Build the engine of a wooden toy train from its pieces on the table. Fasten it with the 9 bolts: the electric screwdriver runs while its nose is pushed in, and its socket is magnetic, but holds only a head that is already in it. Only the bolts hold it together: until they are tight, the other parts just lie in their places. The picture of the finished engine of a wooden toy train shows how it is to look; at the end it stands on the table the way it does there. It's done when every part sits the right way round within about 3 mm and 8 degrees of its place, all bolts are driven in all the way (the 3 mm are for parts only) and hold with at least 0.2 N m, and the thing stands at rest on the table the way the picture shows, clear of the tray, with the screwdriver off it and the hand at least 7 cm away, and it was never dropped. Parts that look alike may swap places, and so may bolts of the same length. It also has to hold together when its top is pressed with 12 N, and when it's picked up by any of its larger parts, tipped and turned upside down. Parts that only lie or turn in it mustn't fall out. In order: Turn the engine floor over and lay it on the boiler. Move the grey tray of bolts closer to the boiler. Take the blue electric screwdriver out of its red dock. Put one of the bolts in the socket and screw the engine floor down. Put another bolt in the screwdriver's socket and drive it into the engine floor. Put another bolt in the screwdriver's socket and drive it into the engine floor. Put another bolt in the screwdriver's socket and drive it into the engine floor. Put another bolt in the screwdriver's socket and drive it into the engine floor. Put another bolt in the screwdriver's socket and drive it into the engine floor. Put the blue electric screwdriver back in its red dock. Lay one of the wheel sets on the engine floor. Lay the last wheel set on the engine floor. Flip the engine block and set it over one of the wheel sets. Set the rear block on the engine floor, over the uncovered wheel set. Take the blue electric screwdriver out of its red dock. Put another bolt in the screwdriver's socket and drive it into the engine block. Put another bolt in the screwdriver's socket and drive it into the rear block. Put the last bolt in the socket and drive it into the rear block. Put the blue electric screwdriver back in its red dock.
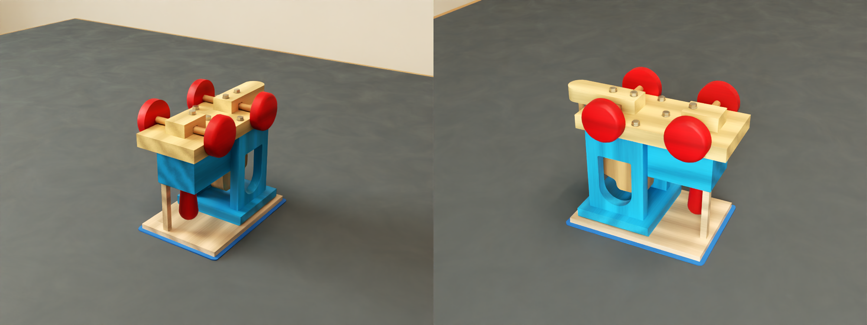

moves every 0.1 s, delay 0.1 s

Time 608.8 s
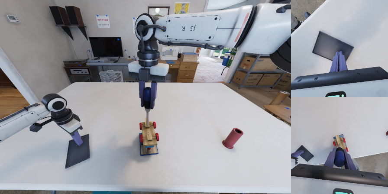C533 R502565331499600499594501465030e564502288 L411625326501600500413501549002e375563261

hold
R499508500
hold
hold
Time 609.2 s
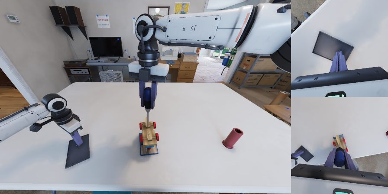C533 R502565331500600500594500465030e563502288 L411624326501600500413501549002e375563261

hold
R500508499
R501508500
hold
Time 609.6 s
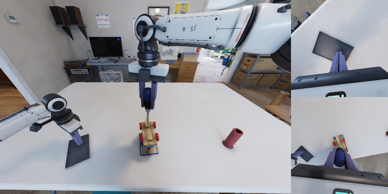C533 R502565331500600500594500465030e564501288 L411624326501600500413501549002e375563261

R500508501
hold
R499508500
hold
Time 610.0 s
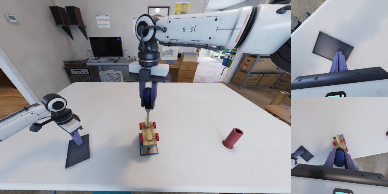C533 R502565331500600499594500465030e564502288 L411624326501600500413501549002e375563261

hold
R500508500
hold
hold
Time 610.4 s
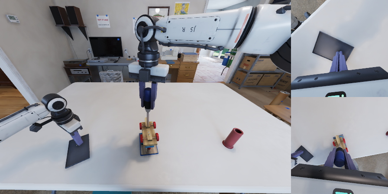C533 R502565331500600499594500465030e564502288 L411624326501600500413501549002e375563261

hold
hold
Re506519510
hold
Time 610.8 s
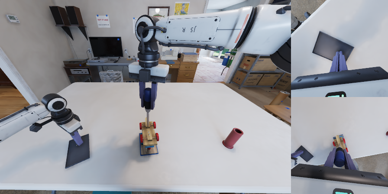C533 R502565331500600500594500465030e564504290 L411624326501600500413501549002e375563261

R500508500 L500499500
L500496500
L501489501
L504480501500498500500
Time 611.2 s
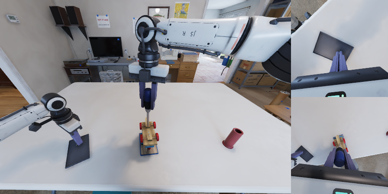C533 R502566331500600499594500465030e565506291 L412622326501600500413501549002e375563261

L510472500500492497500
L516466499500485494500
R500508500 L521462499499478491500e500490505
L524459500498472489500
